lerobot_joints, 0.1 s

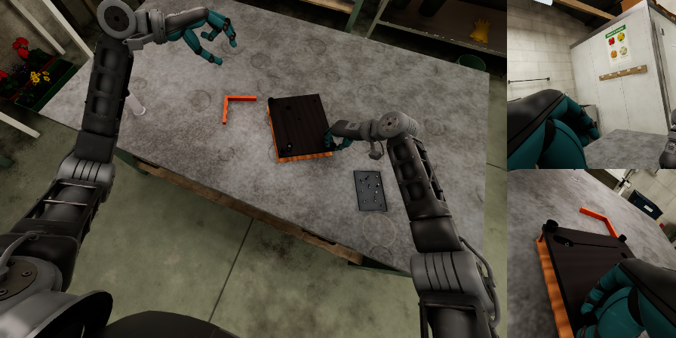R joints 54 18 -52 53 79 -65 -59, 647 -101 65, 0 -1 -100, 26 97 -1, 15, tips 16 33 126, 24 62 125, 6 62 125, -10 43 56. L joints 31 36 0 90 95 -70 -22, 608 272 354, 15 -69 -71, -71 42 -56, 38, tips 15 -20 125, 24 -73 125, 6 -74 125, -10 -40 66. Torso joints 359. Base. Camera 211 22 738, 33 14 -93, 40 -92 0
{"right_j1.pos": 53.9, "right_j2.pos": 18.2, "right_j3.pos": -52.1, "right_j4.pos": 52.8, "right_j5.pos": 79.5, "right_j6.pos": -64.7, "right_j7.pos": -58.6, "right_grip.pos": 15, "right_thumb_x.pos": 16.3, "right_thumb_y.pos": 32.7, "right_thumb_z.pos": 125.8, "right_index_x.pos": 24.2, "right_index_y.pos": 62.4, "right_index_z.pos": 125.3, "right_middle_x.pos": 5.6, "right_middle_y.pos": 62.2, "right_middle_z.pos": 124.9, "right_ring_x.pos": -10.2, "right_ring_y.pos": 43.1, "right_ring_z.pos": 55.5, "left_j1.pos": 31.3, "left_j2.pos": 36.2, "left_j3.pos": 0.2, "left_j4.pos": 90.0, "left_j5.pos": 95.5, "left_j6.pos": -69.6, "left_j7.pos": -22.4, "left_grip.pos": 40, "left_thumb_x.pos": 14.8, "left_thumb_y.pos": -20.2, "left_thumb_z.pos": 124.8, "left_index_x.pos": 23.6, "left_index_y.pos": -73.2, "left_index_z.pos": 125.3, "left_middle_x.pos": 5.8, "left_middle_y.pos": -73.6, "left_middle_z.pos": 125.0, "left_ring_x.pos": -9.8, "left_ring_y.pos": -40.5, "left_ring_z.pos": 66.0, "t1.pos": 359.4, "forward.pos": 0.0, "left.pos": 0.0, "turn_left.pos": 0.0}

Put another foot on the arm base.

{"right_j1.pos": 53.9, "right_j2.pos": 18.2, "right_j3.pos": -52.1, "right_j4.pos": 52.9, "right_j5.pos": 79.4, "right_j6.pos": -64.7, "right_j7.pos": -58.5, "right_grip.pos": 19, "right_thumb_x.pos": 16.3, "right_thumb_y.pos": 30.7, "right_thumb_z.pos": 125.8, "right_index_x.pos": 24.2, "right_index_y.pos": 65.4, "right_index_z.pos": 125.3, "right_middle_x.pos": 5.6, "right_middle_y.pos": 65.2, "right_middle_z.pos": 124.9, "right_ring_x.pos": -10.2, "right_ring_y.pos": 43.1, "right_ring_z.pos": 55.5, "left_j1.pos": 31.3, "left_j2.pos": 36.2, "left_j3.pos": 0.2, "left_j4.pos": 90.0, "left_j5.pos": 95.5, "left_j6.pos": -69.6, "left_j7.pos": -22.4, "left_grip.pos": 40, "left_thumb_x.pos": 14.8, "left_thumb_y.pos": -20.2, "left_thumb_z.pos": 124.8, "left_index_x.pos": 23.7, "left_index_y.pos": -73.7, "left_index_z.pos": 125.9, "left_middle_x.pos": 5.8, "left_middle_y.pos": -73.5, "left_middle_z.pos": 125.1, "left_ring_x.pos": -9.8, "left_ring_y.pos": -40.7, "left_ring_z.pos": 65.2, "t1.pos": 359.3, "forward.pos": 0.0, "left.pos": 0.0, "turn_left.pos": 0.0}
